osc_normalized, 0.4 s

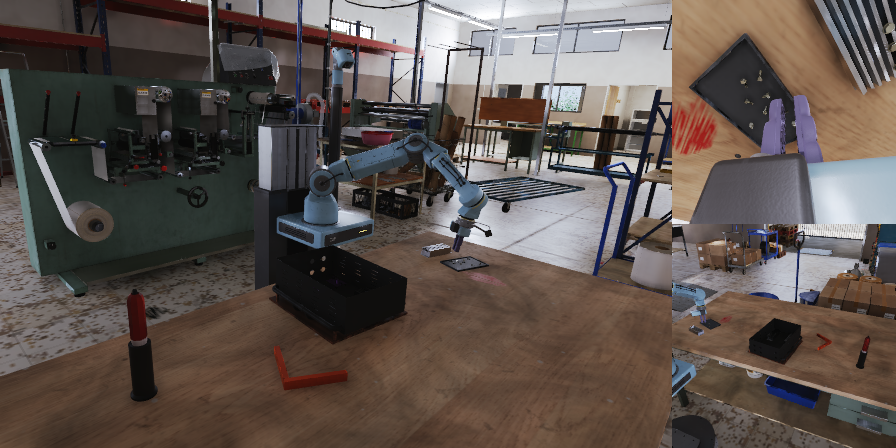R 610 177 49, -13 -15 -98, -76 65 0, 10. Base. Camera 1346 -1223 559, -67 69 -28, 71 71 4

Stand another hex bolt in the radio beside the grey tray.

[0.299, -0.057, -0.029, 0.130, -0.141, -0.351, 0.72, 0.000, 0.000, 0.000]
